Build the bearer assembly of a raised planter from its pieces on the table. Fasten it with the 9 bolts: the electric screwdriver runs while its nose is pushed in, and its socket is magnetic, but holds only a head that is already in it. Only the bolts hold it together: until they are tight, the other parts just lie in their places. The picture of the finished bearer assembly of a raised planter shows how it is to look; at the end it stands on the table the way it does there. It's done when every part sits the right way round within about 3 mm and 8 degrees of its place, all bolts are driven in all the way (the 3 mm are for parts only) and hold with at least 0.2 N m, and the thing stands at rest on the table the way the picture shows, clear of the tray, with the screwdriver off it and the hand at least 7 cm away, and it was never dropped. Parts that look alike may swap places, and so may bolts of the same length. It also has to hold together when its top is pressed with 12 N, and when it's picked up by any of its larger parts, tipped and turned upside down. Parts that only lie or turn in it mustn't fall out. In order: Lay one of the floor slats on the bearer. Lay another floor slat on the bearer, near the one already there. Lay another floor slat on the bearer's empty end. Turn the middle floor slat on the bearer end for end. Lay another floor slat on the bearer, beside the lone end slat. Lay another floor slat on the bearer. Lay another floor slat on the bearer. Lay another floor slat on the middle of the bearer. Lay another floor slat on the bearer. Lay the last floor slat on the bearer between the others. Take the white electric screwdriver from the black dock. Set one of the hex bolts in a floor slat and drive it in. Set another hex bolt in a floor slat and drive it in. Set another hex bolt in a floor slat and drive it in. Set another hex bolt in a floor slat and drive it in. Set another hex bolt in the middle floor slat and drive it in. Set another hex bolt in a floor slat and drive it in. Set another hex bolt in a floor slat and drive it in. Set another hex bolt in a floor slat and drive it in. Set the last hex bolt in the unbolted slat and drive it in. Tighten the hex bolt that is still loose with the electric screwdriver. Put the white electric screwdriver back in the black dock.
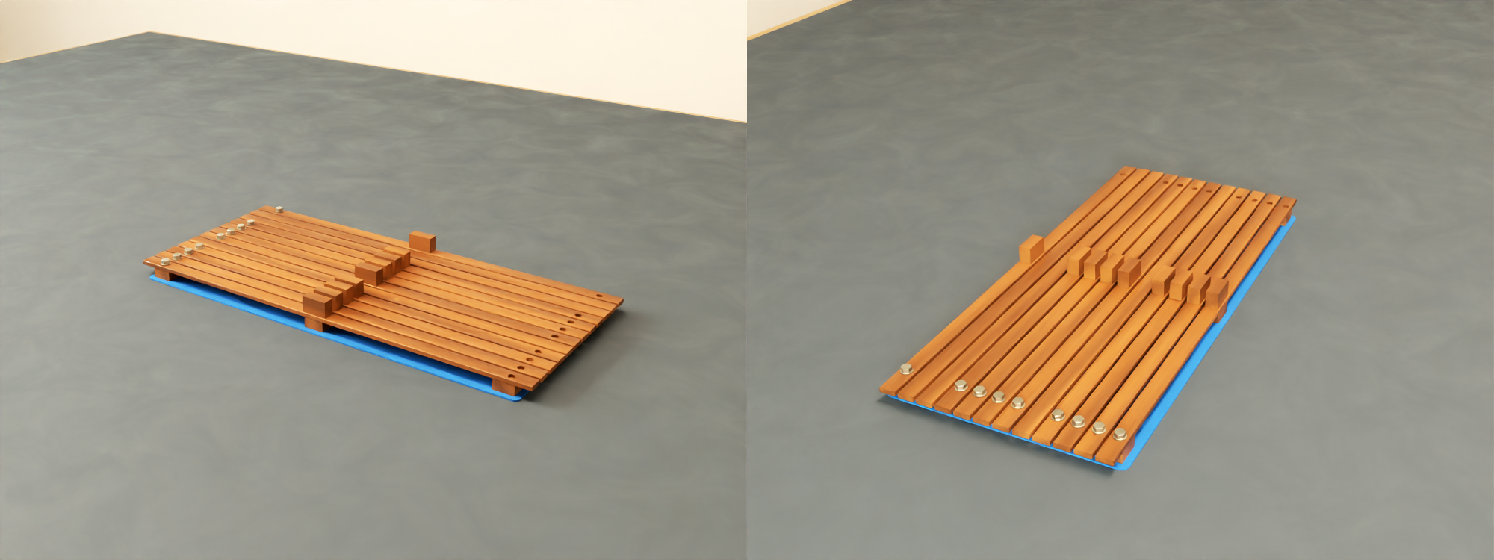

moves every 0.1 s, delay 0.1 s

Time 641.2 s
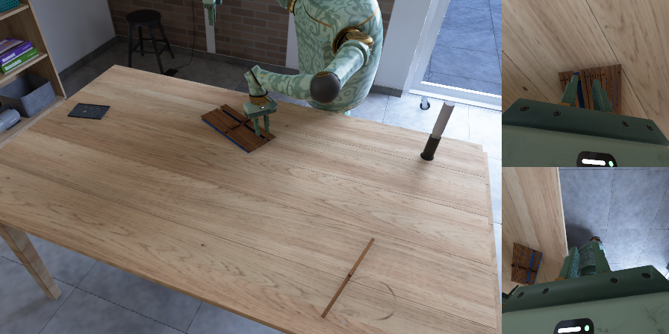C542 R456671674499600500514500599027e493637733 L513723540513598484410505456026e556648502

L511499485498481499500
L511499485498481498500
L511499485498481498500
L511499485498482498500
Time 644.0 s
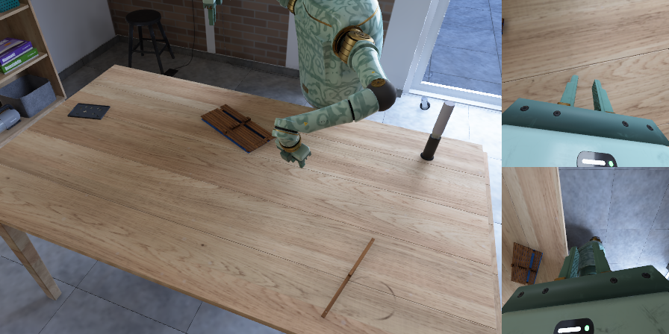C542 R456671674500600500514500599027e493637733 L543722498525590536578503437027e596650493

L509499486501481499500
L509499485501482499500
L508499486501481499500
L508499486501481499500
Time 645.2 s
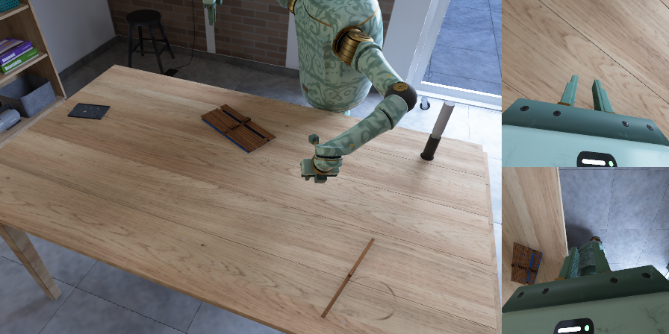C542 R456671674499600500514500599027e493637733 L553722479489587548598503517027e612653496

L508499484501482500500
L509500484502481500500
L508500484502481501500
L507500484501481501504
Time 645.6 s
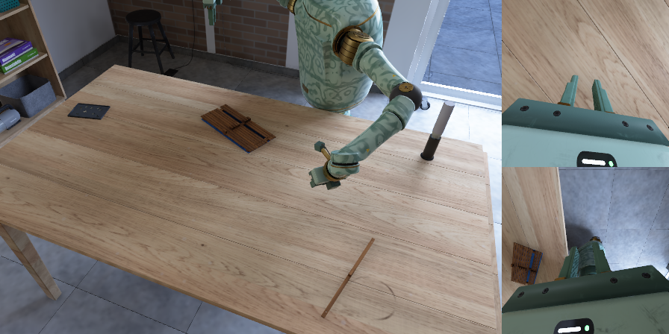C542 R456671674499600500514500599027e493637733 L556722472477586546591502540027e616654497

L507499484500481500500
L508499484501481500497e513506505
L508499484501481500500
L508500483501481501500
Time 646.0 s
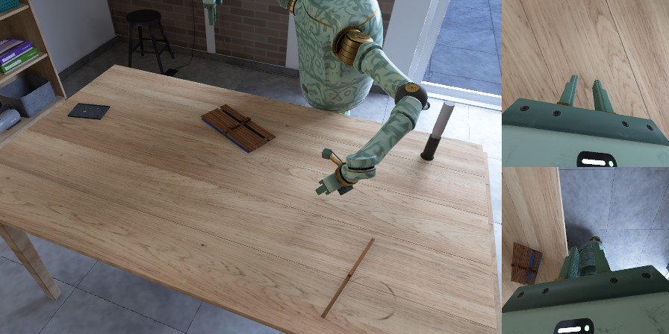C542 R456671674499600500514500599027e493637733 L559721465464585538574502567029e621656499

L508499483500482501500
L509499483500481500500
L508499483501481500500
L507500482501481501500
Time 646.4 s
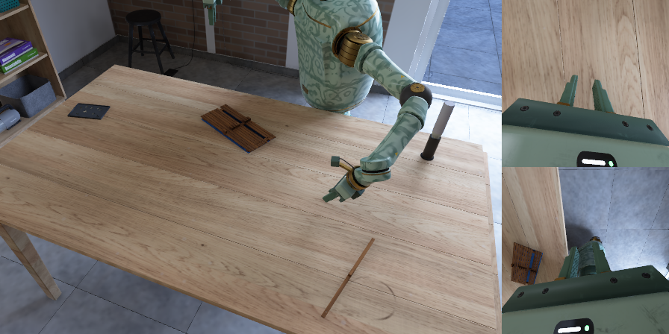C542 R456671674499600500514500599027e493637733 L562721458455585529555501583029e625656500

L508500482500481501500e510505505
L509500482500481501500
L508499483500481501500
L509499483500481501500
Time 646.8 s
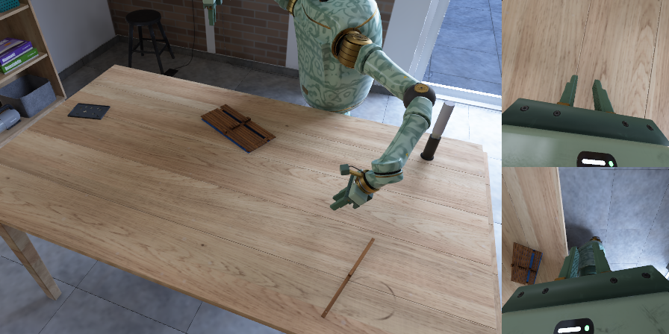C542 R456671674499600500514500599027e493638733 L566721449447584514527501596029e629658503

L510499483500481501500
L510499482500482500500
L506499488500488500500
L503500495499495500500
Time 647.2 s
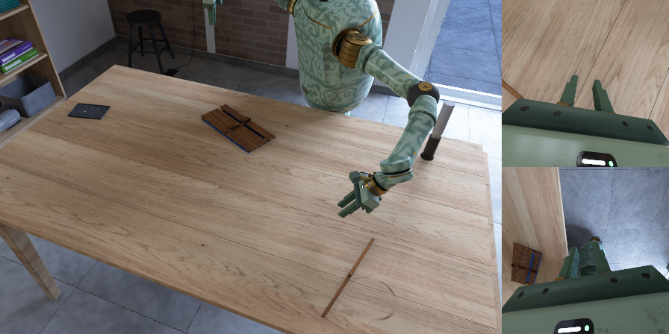C542 R456671674499600500514500599027e493638733 L569721443445583503506501600029e632657504

hold
L500500501500500500500
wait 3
L501499500
L502499498500498500500
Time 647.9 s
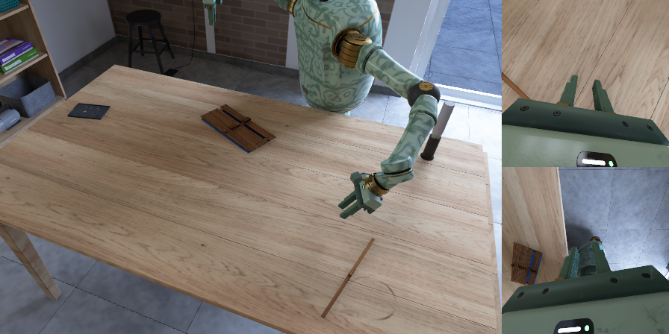C542 R456671674499600500514500599027e493638733 L569721443445583502505501600029e632657504

L505500491500491501500
L508500485500484501500
L510499482500481500500
L510499482499481500500
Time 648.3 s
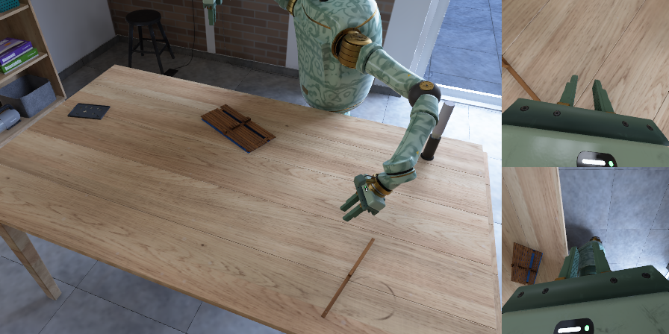C542 R456671674499600500514500599027e493638733 L572721439445583493489501599029e634656505

L511499482499481501500
L511499482500481501500
L511499482500481501500
L510500482499481500500
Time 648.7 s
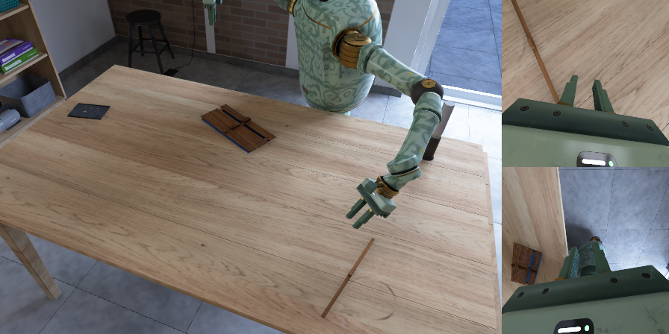C542 R457671674499600500514500599027e493638733 L577721431448583478462501592029e635655506

L511500482499481500500
L511500482500481501500e499497500
L512500482500481501500
L511500483499481500500
